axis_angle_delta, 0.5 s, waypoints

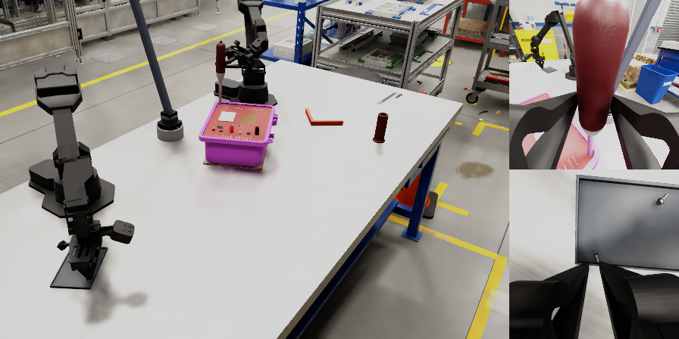R 375 -687 29, 1 0 -100, -65 76 -1, 12. L 112 169 260, -30 -92 -24, -95 32 -5, 34. Camera 1162 -1195 852, -47 72 -52, 83 56 3

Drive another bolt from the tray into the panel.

right position: 0.0 0.0 0.0; rotation: 0.91 -0.34 -0.22 0.1
left position: 0.0 0.0 0.0; gripper: 2.4
